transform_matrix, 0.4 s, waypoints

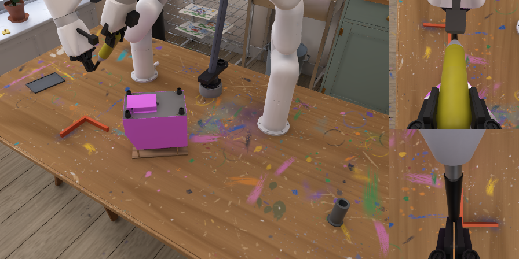R 426 -255 270, 0 39 -92, 100 -1 0, 2. L 426 -101 420, 0 -38 -92, -100 -3 1, 33. Camera 1132 648 928, -63 -41 -66, -55 84 1
right matrix: 0.007 1.000 0.000 0.426 0.922 -0.006 0.388 -0.255 0.388 -0.003 -0.922 0.270; gripper: 0.002
left matrix: 0.034 -0.999 0.002 0.426 -0.923 -0.033 -0.383 -0.101 0.382 0.011 -0.924 0.420; gripper: 0.033

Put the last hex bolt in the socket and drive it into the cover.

right matrix: 0.007 1.000 0.000 0.425 0.922 -0.006 0.388 -0.256 0.388 -0.003 -0.922 0.267; gripper: 0.013
left matrix: 0.035 -0.999 0.006 0.426 -0.921 -0.035 -0.389 -0.100 0.389 0.009 -0.921 0.421; gripper: 0.000
